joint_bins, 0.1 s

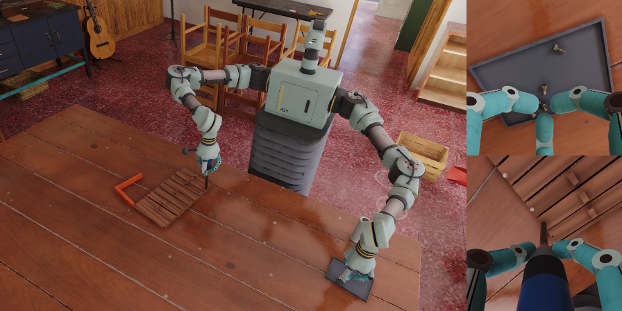R joints 98 45 -104 110 -118 98 20, 467 -221 126, 0 -2 -100, -96 -27 1, 21, tips 0 -18 146, 17 9 146, -17 8 146. L joints 79 47 -91 63 -121 94 81, 579 417 32, 0 0 -100, -5 100 0, 14, tips 0 15 132, 13 -8 133, -12 -7 132. Torso joints 312. Base. Camera 1289 244 997, -71 -30 -64, -45 89 8

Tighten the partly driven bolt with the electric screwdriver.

128 128 128 128 128 128 128 11 128 128 128 128 128 128 128 128 128 128 128 128 128 128 128 128 24 128 128 128 128 128 128 128 128 128 128 128 128 128
